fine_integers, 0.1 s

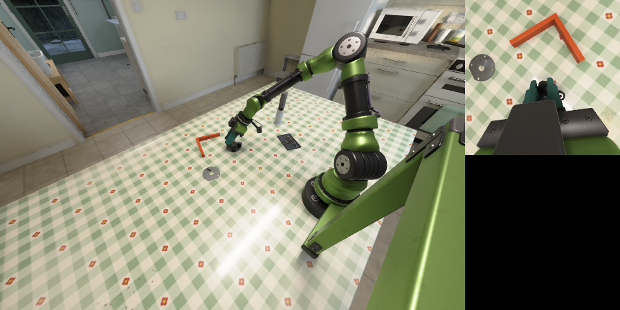R 468 66 51, 34 39 -85, 75 -66 0, 20. Camera 38 445 547, 50 -47 -73, -69 -73 0
46819,6615,5117,-25707,-11702,-7195,2036

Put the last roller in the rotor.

46893,6547,4718,-25707,-11702,-7195,0
